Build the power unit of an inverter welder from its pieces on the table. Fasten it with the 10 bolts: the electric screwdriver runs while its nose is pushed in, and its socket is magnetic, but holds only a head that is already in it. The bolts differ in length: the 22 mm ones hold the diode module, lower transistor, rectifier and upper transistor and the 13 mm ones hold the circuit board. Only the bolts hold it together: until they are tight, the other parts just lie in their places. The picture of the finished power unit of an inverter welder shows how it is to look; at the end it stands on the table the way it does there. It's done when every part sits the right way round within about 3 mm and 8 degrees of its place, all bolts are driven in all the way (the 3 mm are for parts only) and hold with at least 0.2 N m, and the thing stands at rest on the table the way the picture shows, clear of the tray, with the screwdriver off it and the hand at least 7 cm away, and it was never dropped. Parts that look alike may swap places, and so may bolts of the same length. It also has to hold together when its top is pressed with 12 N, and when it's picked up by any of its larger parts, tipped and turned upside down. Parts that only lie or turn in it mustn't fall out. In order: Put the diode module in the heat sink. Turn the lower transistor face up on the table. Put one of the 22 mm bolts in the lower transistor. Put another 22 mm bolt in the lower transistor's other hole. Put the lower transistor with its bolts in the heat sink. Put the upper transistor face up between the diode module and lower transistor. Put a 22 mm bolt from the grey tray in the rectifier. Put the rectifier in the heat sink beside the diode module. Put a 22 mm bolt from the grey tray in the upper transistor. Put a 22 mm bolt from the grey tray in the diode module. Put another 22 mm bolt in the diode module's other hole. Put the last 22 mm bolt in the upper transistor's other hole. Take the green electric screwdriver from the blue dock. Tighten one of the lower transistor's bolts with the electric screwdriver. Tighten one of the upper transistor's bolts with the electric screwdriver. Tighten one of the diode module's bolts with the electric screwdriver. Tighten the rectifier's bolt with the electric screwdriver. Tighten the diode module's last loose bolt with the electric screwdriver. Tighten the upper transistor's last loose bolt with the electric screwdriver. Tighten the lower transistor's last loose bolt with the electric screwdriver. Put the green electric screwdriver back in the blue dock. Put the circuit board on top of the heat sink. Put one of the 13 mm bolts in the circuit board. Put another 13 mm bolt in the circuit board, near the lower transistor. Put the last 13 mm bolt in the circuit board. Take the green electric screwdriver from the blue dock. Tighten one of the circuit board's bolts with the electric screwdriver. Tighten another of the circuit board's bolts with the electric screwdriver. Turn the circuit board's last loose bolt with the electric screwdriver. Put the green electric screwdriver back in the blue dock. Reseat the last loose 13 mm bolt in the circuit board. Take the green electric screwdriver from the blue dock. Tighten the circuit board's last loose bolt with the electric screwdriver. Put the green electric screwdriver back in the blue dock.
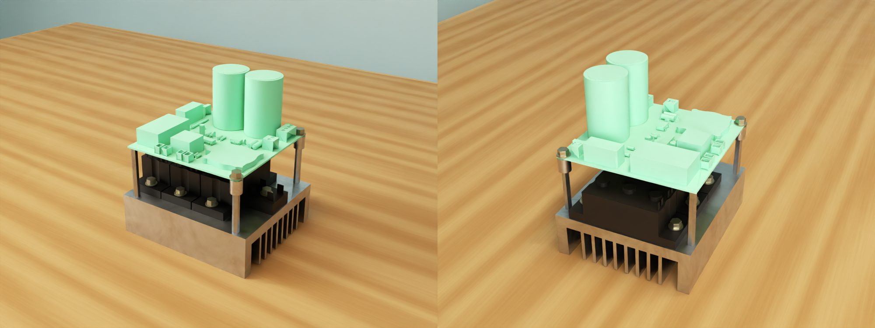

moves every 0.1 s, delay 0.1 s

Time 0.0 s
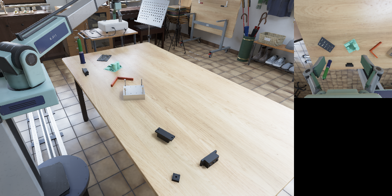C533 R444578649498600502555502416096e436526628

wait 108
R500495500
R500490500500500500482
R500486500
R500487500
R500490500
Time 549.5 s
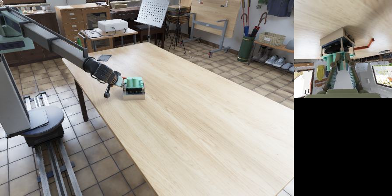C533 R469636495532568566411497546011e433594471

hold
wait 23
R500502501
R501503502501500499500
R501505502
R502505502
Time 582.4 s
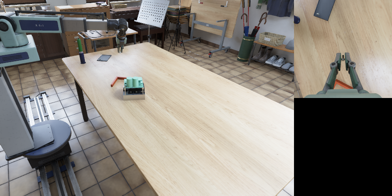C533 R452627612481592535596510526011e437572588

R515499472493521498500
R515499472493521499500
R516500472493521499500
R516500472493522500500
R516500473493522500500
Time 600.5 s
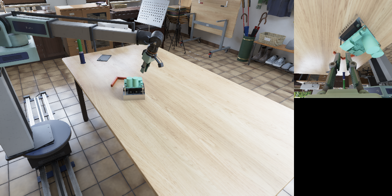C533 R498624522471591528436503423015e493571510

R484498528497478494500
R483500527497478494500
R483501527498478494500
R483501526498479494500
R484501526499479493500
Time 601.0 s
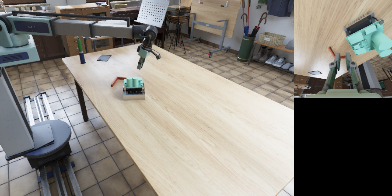C533 R491623533471595515464504407015e485568528

R484500525499479493500
R484499526500478493500
R484499526500478494500
R484500526500478494500
R483500525501479494500
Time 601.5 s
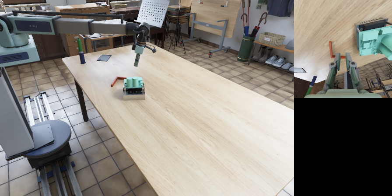C533 R485624544478597506495505400015e475567542

R483500526501479494500
R483499527502478494500
R484499527502478493500
R484499527502478494500
R483499527503479494500
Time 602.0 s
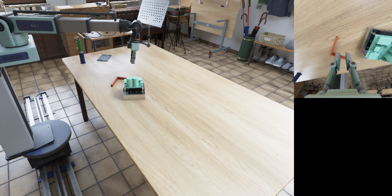C533 R478624554486599502527506404015e463566554

R483499528503479494500
R483500528504479494500
R483500527504478495500
R483500527504478495500
R483500527505478495500
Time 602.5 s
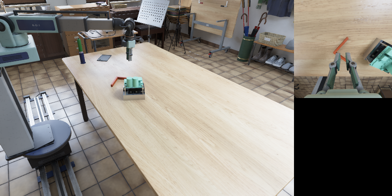C533 R471624566493600503556506417015e451565564

R483499528505479495500
R484498528505479496500
R484499528505479496500
R483499528506479497500
R482500528506479497500
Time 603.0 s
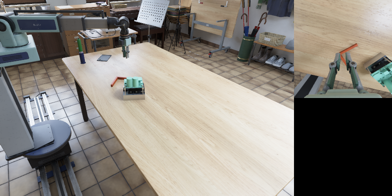C533 R465623577498600509579507439015e442565571

R483499527506478497500
R483500527506478498500
R482500527507478498500
R481501527507479499500
R481501527507479499500
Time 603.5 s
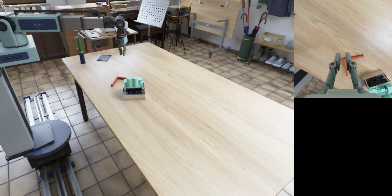C533 R458623589498599517594508468015e434565577

R482501527507479499500
R483500528507479500500
R484500526507479500500
R484500526506479501500
R484500526507478501500
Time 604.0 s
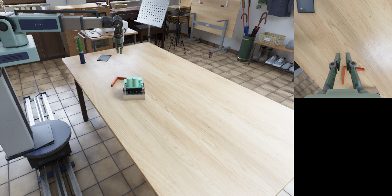C533 R451624600492597525600509498015e430567582

R483499527506478502500
R484499527507479502500
R484500527506479502500
R484500528506479503500
R483500527506478503500
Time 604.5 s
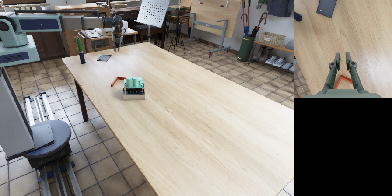C533 R445624612481594529595509530015e429568589

R482500527506479504500
R481500527506479504500
R481500527506479504500
R482500527505479504500
R481500527505479505500
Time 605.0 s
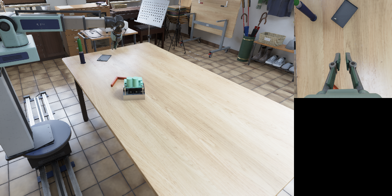C533 R437624624467590529580510559015e431570599

R481501527504479505500
R480504527504478505500
R479507527504478506500
R476510528504479506500
R474514529503479506500
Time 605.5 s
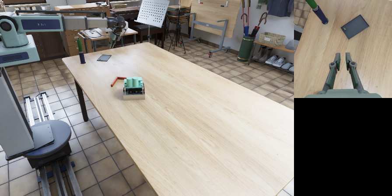C533 R429625636453586522557511581015e432573612

R471518530503479506500
R468523531502480506500
R465531531502482506500
R462537530501485505500
R460541528501488504500
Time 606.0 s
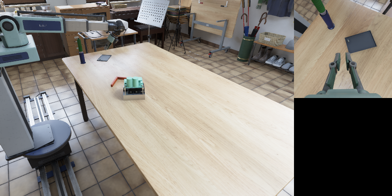C533 R416635649441580509531512594015e428582629

R460542525501490503500
R462542522500492502500
R467541519500493502500
R476535514500495501500
R484527509
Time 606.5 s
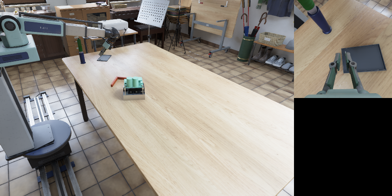C533 R400652659437578501517512598015e417599642

R493516504
hold
hold
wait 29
R499501500500499501500
R498503499
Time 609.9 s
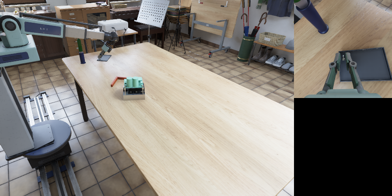C533 R398658661437578500516512598015e414605645

R498505499
R498506499
R499507500
R500507500
R500506500
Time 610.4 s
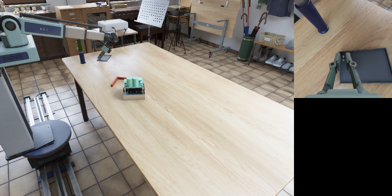C533 R397660660436577500515512598015e414607645

hold
hold
hold
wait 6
R501500501500500500493
hold
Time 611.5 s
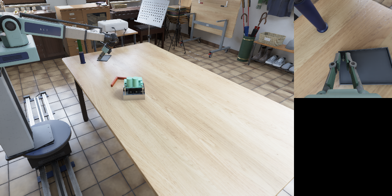C533 R397661660436577500515512598015e414608645

hold
hold
hold
hold
R500500500500500500496
R500500500500500500504
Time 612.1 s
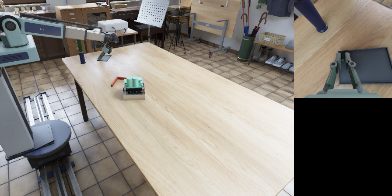C533 R397661661436577500515512598011e414608645

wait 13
R500497500
R500487499
R502477495500501499500
R510475481500503495500
R518478465499506490500
R526484453498507486500
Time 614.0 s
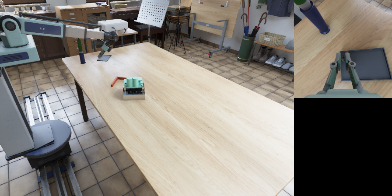C533 R398655659438578500516512598011e414603643

R529488447498508485500
R530490445497508484500
R529491444497508484500
R530492444496508484500
R532493445495508484500
